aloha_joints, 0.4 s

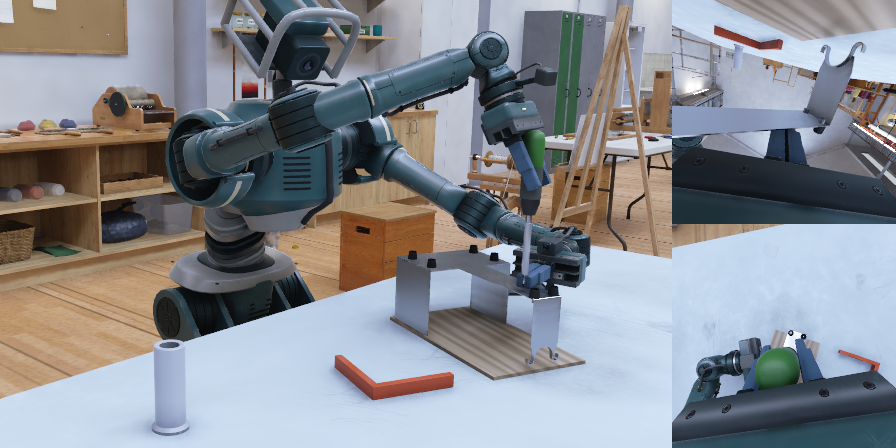R joints 107 13 -80 64 -102 90 -136, 624 -59 292, 47 5 -88, 10 -100 0, 32. L joints 63 14 -58 51 -39 56 -87, 614 -50 130, 9 -99 -5, 100 9 -1, 2. Torso joints 266. Base. Camera 1180 -1194 465, -63 75 -20, 76 65 2
[1.093, 0.246, -1.017, 0.888, -0.682, 0.974, -1.522, 0.02, 1.860, 0.236, -1.392, 1.111, -1.772, 1.566, -2.367, 0.29, 0.266, 0.000, 0.000, 0.000]

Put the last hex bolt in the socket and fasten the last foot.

[1.095, 0.246, -1.024, 0.885, -0.688, 0.974, -1.517, 0.14, 1.858, 0.234, -1.392, 1.105, -1.771, 1.566, -2.370, 0.00, 0.266, 0.000, 0.000, 0.000]
